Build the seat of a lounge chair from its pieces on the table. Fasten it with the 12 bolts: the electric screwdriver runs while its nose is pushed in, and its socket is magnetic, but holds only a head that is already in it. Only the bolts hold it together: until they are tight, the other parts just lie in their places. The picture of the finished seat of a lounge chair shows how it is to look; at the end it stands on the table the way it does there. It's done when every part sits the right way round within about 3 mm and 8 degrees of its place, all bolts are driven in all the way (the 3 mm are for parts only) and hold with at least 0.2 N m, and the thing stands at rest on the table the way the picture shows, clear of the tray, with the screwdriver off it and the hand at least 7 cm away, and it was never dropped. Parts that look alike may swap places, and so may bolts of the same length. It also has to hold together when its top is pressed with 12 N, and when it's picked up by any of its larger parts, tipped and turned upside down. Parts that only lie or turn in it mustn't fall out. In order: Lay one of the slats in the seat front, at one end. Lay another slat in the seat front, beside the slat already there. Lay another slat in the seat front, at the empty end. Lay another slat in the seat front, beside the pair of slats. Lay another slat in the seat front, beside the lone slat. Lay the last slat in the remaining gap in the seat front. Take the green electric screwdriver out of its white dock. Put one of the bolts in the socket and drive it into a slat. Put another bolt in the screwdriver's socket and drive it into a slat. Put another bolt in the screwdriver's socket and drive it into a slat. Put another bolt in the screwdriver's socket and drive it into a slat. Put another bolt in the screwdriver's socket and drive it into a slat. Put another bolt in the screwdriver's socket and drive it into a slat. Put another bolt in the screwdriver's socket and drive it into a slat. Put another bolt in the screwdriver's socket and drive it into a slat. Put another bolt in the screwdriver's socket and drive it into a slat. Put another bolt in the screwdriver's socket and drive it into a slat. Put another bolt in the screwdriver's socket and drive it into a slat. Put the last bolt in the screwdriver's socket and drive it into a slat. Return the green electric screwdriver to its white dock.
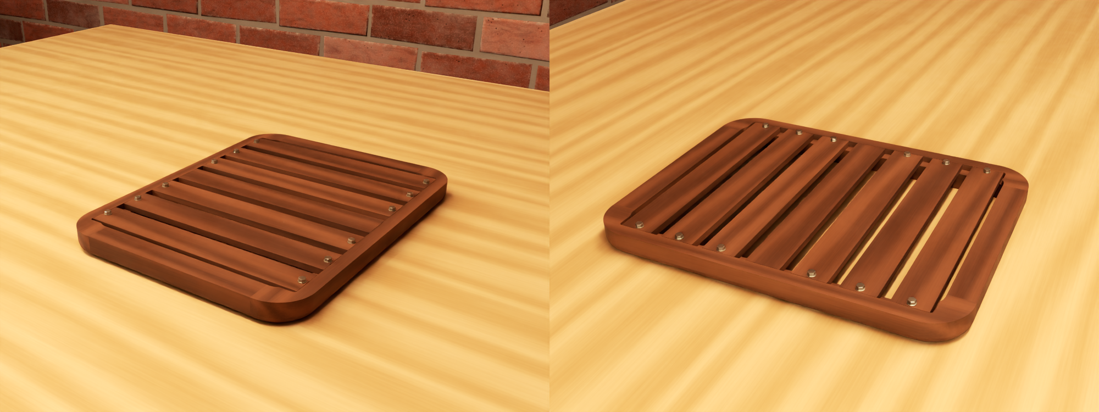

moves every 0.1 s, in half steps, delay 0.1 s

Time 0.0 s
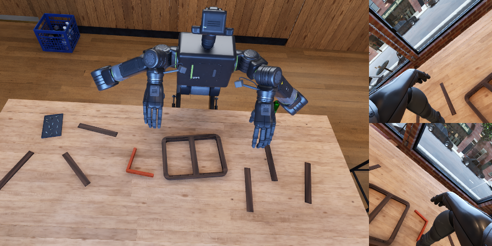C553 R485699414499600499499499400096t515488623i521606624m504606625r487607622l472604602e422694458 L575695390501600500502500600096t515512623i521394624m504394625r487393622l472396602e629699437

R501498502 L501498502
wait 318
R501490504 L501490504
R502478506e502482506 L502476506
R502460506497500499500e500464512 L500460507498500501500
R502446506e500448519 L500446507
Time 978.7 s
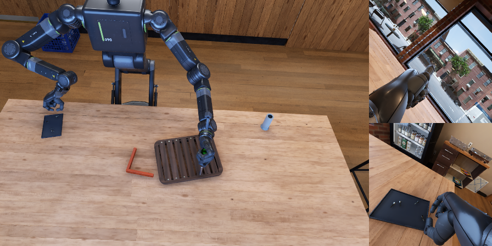C553 R342768467499598480400498498004t517533607i518561608m506543574r490540566l478540559e299709514 L519721374427492432432514572000t565405579i521465568m505469565r489473560l472461573e529721499

hold
hold
hold
hold
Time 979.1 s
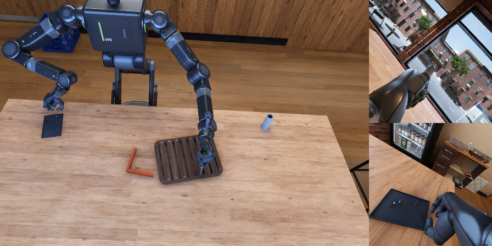C553 R343768467499598480400498498004t517533607i518561608m506543574r490540566l478540559e299709514 L519721374427492432432514571000t565405579i521465568m505469565r489473560l472461573e529721499

hold
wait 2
L498500501
L498508501
L498516501
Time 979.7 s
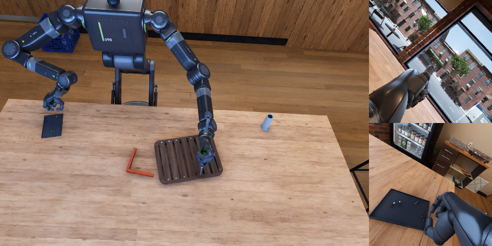C553 R342768467499598480400498498004t517533607i518561608m506543574r490540566l478540559e299709514 L519721374427492432432514571000t565405579i521465568m505469565r489473560l472461573e529721498

L499518503
L499518503
L499522503
hold
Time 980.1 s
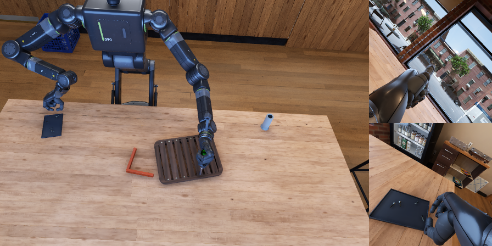C553 R342768468499598480400498498004t517533607i518561608m506543574r490540566l478540559e299709514 L519724374427492432432515572000t565405579i521465568m505469565r489473560l472461573e528721498

hold
L503518501
hold
hold
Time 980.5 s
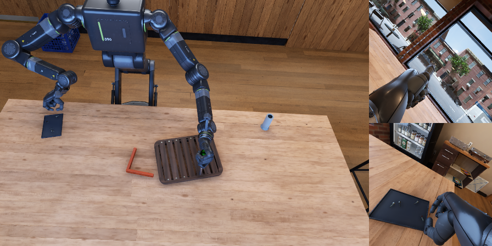C553 R342768468499598480400499498004t517533607i518561608m506543574r490540566l478540559e299709514 L519724374427493432432515572000t565405579i521465568m505469565r489473560l472461573e528721497

L501518502
hold
hold
R502498499 L504518502
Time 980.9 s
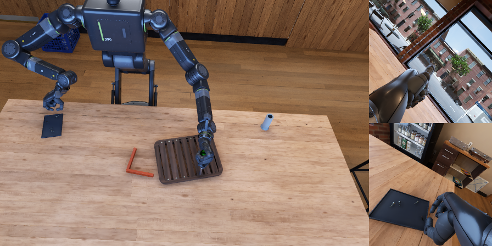C553 R342768468499598480400499498004t517533607i518561608m506543574r490540566l478540559e299709514 L519724374427493432432515572000t565405579i521465568m505469565r489473560l472461573e528721498

hold
hold
L503518501
L503520501
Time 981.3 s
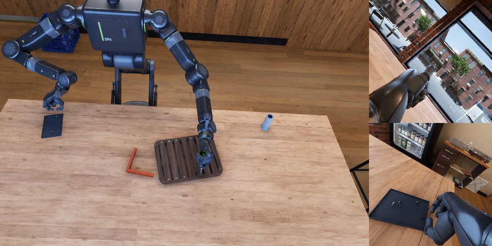C553 R342768468499598480400499498004t517533607i518561608m506543574r490540566l478540559e299709514 L519724374427493432432515572000t565405579i521465568m505469565r489473560l472461573e528721497

hold
hold
hold
hold
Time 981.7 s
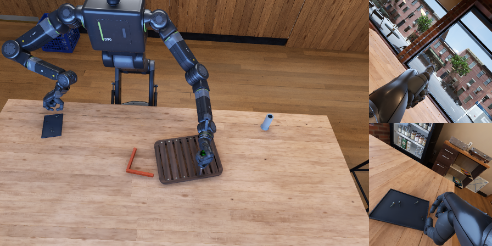C553 R342768468499598480400499498004t517533607i518561608m506543574r490540566l478540559e299709514 L519724374427493432432515572000t565405579i521465568m505469565r489473560l472461573e528721497

hold
hold
hold
L502518503
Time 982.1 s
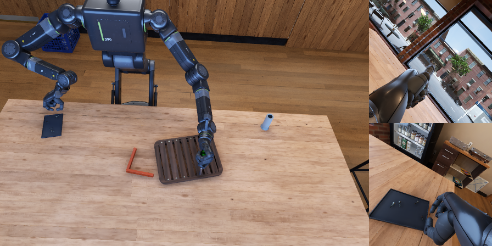C553 R342768468499598480400499498004t517533607i518561608m506543574r490540566l478540559e299709514 L519725374427493432432515572000t565405579i521465568m505469565r489473560l472461573e528721497

L502520503
hold
hold
L503518501
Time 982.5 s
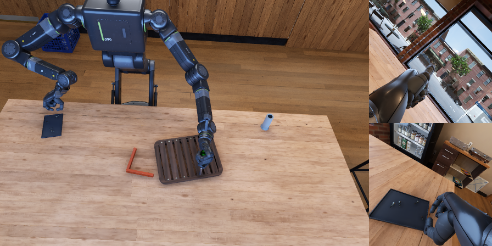C553 R342768468499598480400499498004t517533607i518561608m506543574r490540566l478540559e299709514 L519725374427493432432515572000t565405579i521465568m505469565r489473560l472461573e527721497

hold
L503518501
hold
hold
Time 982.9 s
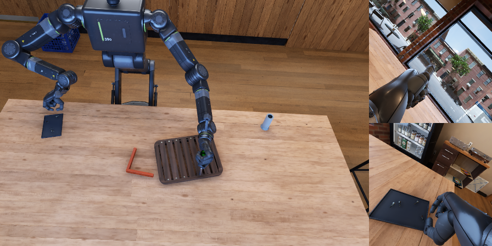C553 R342768468499598480400499498004t517533607i518561608m506543574r490540566l478540559e299709514 L519725374427493432432515572000t565405579i521465568m505469565r489473560l472461573e527721497

L502518503
hold
L504518502
L503518501
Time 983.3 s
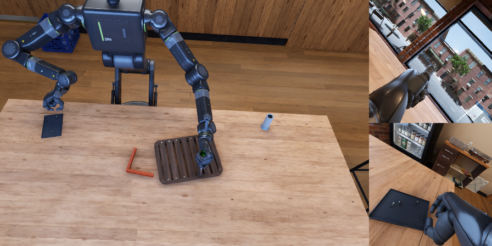C553 R342768468499598480400499498004t517533607i518561608m506543574r490540566l478540559e299709514 L519725374427493432432515572000t565405579i521466568m505469565r489473560l472461573e527722497

hold
L501520502m500497493
hold
hold
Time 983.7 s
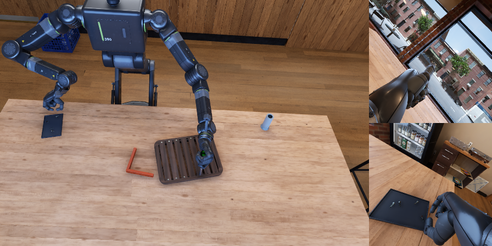C553 R342768468499598480400499498004t517533607i518561608m506543574r490540566l478540559e299709514 L519725374427493432432515571000t565405579i521465568m505469565r489473560l472461573e527722497

hold
L503518501
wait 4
Le502498499
hold
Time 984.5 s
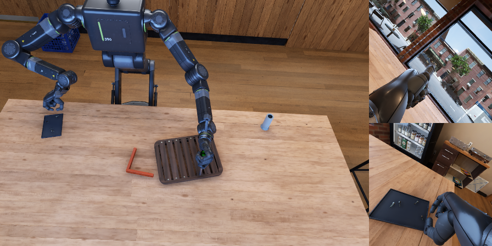C553 R342768468499598480400499498004t517533607i518561608m506543574r490540566l478540559e299709514 L519725373427493432432515572000t565405579i521465568m505469565r489473560l472461573e528721497

hold
hold
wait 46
L502514503
L502510503
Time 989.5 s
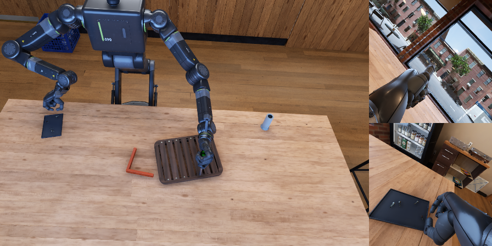C553 R342768468499598480400499498004t517533607i518561608m506543574r490540566l478540559e299709514 L519725374427493432432515572000t565405579i521466568m505469565r489473560l472461573e528720497

L510504508497498507500
L520500516494498513500
L534500526490500521500
L544500531484500527500
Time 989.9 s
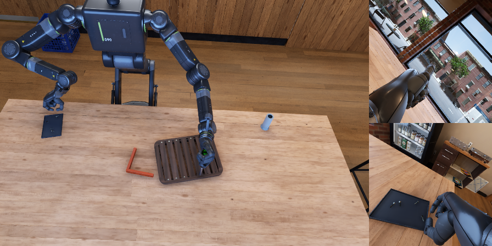C553 R342768468499598480400499498004t517533607i518561608m506543574r490540566l478540559e299709514 L522723376428486432431513571000t565405579i521466568m505469565r489473560l472461573e529721499

R500500500 L549502535482500531500
R500504500 L552506535483500533500
R499510498 L554508534483500533500
R499514498 L552510533483500533500
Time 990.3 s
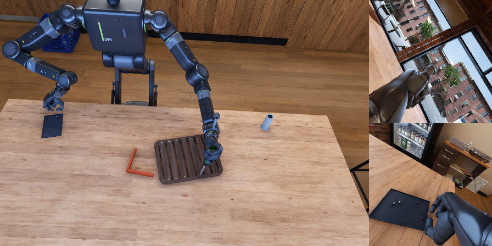C553 R342769467499598480400499498004t517533607i518561608m506543574r490540566l478540559e299710514 L532721382433463435429508570000t565405579i521466568m505469565r489473560l472461573e527724499

R499514496 L538510525487500523500
R501514494499500498500 L516506513493500512500
R498516494e502500496 L503500505
R497516495 L499494503501500502500
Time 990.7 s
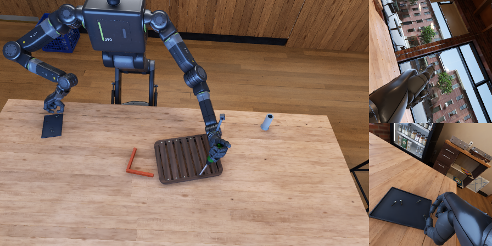C553 R342772466499598480400499498004t517533607i518561608m506543574r490540566l478540559e300710514 L538721386438452438428505569000t565405579i521466568m505469565r489473560l472461573e526725498

R498514497 L499484503
R499510498 L499470503i501498494
R497512502 L499458503
R498514504 L498454504r500497495
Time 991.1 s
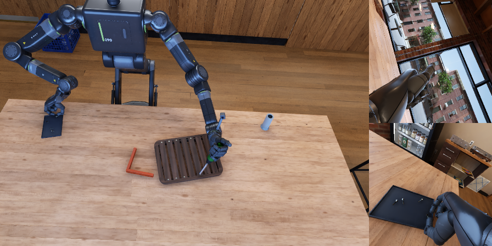C553 R342775465499598480400499498004t517533607i518561608m506543574r490540566l478540559e300711513 L538717385438452438428504569000t565405579i522466568m505469565r489473559l472461573e528725501

R498518504 L498458504
R498516501 L498464501m500496493
R497510499 L498476501
R500506500
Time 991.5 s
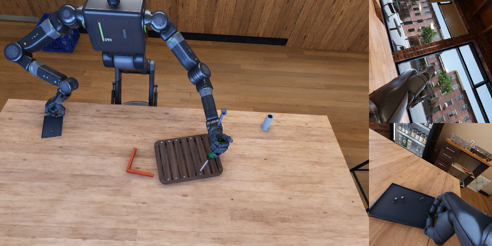C553 R342777465499598480400499499003t517533607i518560607m506543574r490540566l478540559e300712514 L538711386438452438428504569000t565405579i522466568m505469565r489473559l472461573e531724503

L497494499
Ri499501501 L497496499
hold
R498506501t500503499i500498500r500500499l501500500
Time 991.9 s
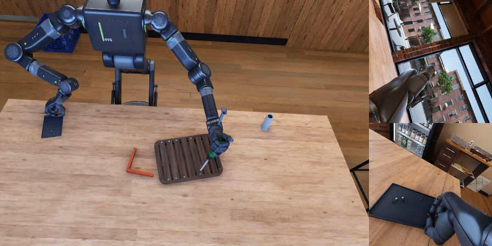C553 R342777465499598480400498498003t517534606i518561607m506543574r490540566l478540559e301712513 L538711386438452438428504569000t565405579i522466568m505469565r489473559l472461573e531724503

Rt501505497i501496498m500500497r500500497l501500498
Rt501506497i501495498
Rm500500497r500500497l501500497
Rm500500497r500500497
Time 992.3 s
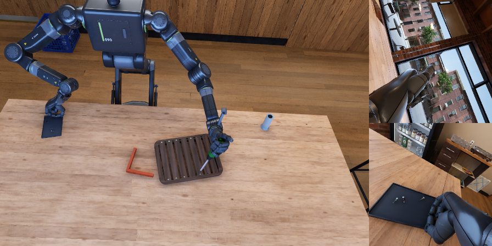C553 R342778465499598480400499498000t518538604i519557605m506543571r490540564l479540557e301712513 L538711386438452438428504569000t565405579i522466568m505469565r489473559l472461573e531724503

Rt500503500i500498500m500500497r500500497l500500498
R498504504m500500497r500500497l500500498
Rt500503499i500497499m500500497r500500497l500500498
R499506506t500504498i500497499m500500497r500501497l500501498
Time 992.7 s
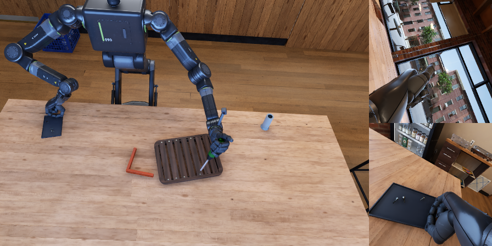C553 R342778465499598480400499498000t518539605i519556606m506543567r490540560l479540554e301712513 L538711386438452438428504569000t565405579i522466568m505469565r489473559l472461573e531724503

Rm500500497l500501498
R499502506t500503499i500498500m500501498l500501498
R499496506r499501499
R499490506t500503500i500497500m500501499l500501499
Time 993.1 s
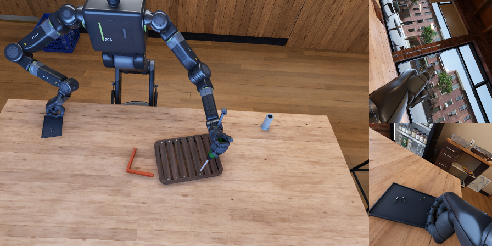C553 R342778465500598480400499498000t518540604i519554606m507544564r490541557l479541552e301712513 L538711385438452438428504569000t565405579i522466568m505469565r489473559l472461573e531724503

R498484504t500504499m500501499r500501499
R499480503i500496499r500501499
R501476502t500505498i501496498r500501499
R501480502i501495498r500501499
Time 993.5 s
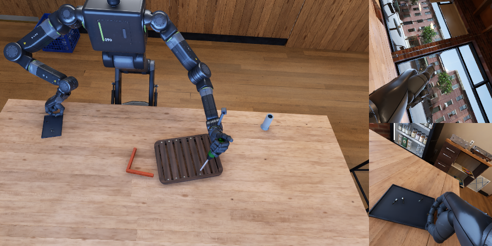C553 R342774465499598480400499498000t518541605i519554607m507545563r490542556l478542551e300711513 L538711386438452438428504569000t565405579i522466568m505469565r489473559l472461573e531724503

hold
Ri501495497
hold
hold
hold
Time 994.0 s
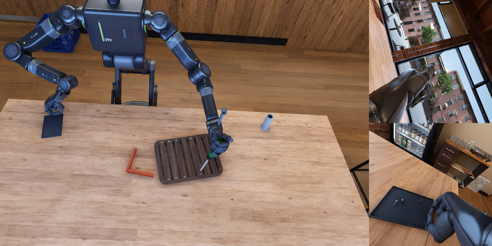C553 R342773465499598480400499498000t518541605i519554607m507545563r490543556l478542551e300711513 L538711385438452438428504569000t565405579i522466568m505469565r489473559l472461573e531724503

hold
hold
hold
hold
hold
hold
hold
Rt501505498
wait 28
Ri501495496
Rt501504498
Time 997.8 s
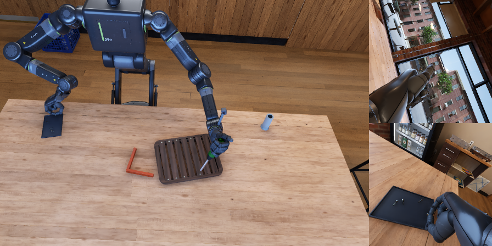C553 R342773465499598480400499498000t518541606i519554607m507545563r490543556l478542551e300711513 L538711385438452438428504569000t565405579i522466568m505469565r489473559l472461573e531724503

hold
hold
hold
hold
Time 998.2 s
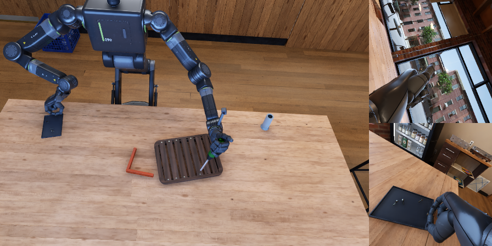C553 R342773465499598480400499498000t518541606i519554607m507545563r490543556l478542551e300711513 L538711385438452438428504569000t565405579i522466568m505469565r489473559l472461573e531724503

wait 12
Ri501494496
hold
hold
hold
hold
hold
hold
hold
hold
hold
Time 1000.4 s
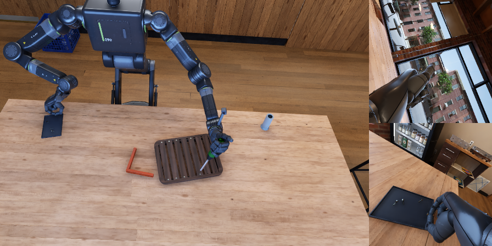C553 R342773465499598480400499498000t518541606i519554607m507545563r490543556l478542551e300711513 L538711385438452438428504569000t565405579i522466568m505469565r489473559l472461573e531724503

hold
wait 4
R499492503 L493492504499502498500
R499474503 L482482512496508498500
R501456502499498498500e492478496 L462472522493514497500
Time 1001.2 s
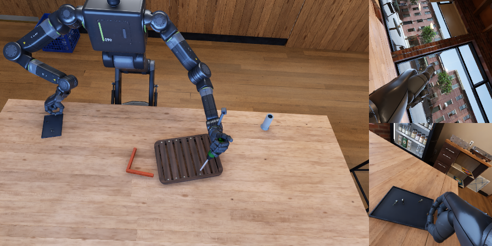C553 R342772466499598480400499498000t518541606i519554607m507545563r490543556l478542551e300710513 L536710386437451440429505570000t565405579i522466568m505469565r489473559l472461573e532723504

R503448498497492495500 L439468535491522497500
R507448496496486491500 L423468543488530493500
R507452496496480486500 L416468548486534493500
R508456495495478484500 L415470549486534493500
